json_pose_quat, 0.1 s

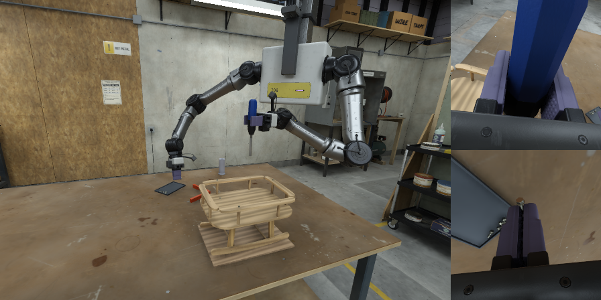R 399 -452 87, 18 25 -95, 36 89 30, 2. L 388 -49 422, 90 -44 -1, -44 -90 0, 32. Base. Camera 1154 319 519, -82 -51 -25, -54 84 3
{"right": {"position": [0.399, -0.452, 0.087], "rotation": [0.065, 0.193, 0.969, 0.140], "gripper": 0.002}, "left": {"position": [0.388, -0.049, 0.422], "rotation": [0.158, 0.692, -0.161, 0.685], "gripper": 0.032}, "base": [0.000, 0.000, 0.000]}

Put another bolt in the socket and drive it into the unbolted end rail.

{"right": {"position": [0.394, -0.414, 0.102], "rotation": [0.052, 0.301, 0.925, 0.226], "gripper": 0.004}, "left": {"position": [0.386, -0.096, 0.421], "rotation": [0.163, 0.691, -0.167, 0.684], "gripper": 0.020}}
